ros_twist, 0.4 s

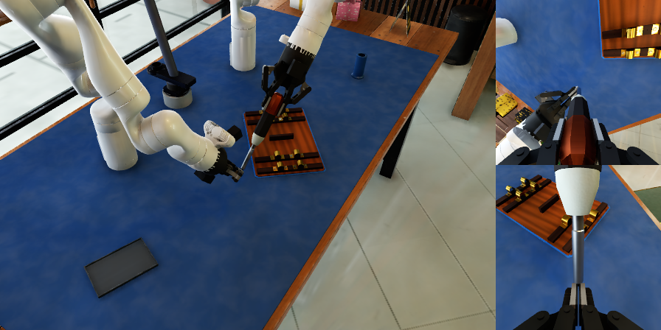R 433 -265 863, 15 61 -78, 97 -25 -1, 2. L 465 -136 1011, -14 -57 -81, 78 44 -44, 30. Camera 875 -877 1617, -40 60 -70, 83 55 0

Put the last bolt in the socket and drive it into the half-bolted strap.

right_twist: {linear: {x: -0.001, y: 0.001, z: 0.000}, angular: {x: -0.01, y: 0.00, z: 0.00}}
right_gripper: {position: 0.012}
left_twist: {linear: {x: 0.000, y: 0.000, z: 0.000}, angular: {x: 0.00, y: 0.00, z: 0.00}}
left_gripper: {position: 0.000}
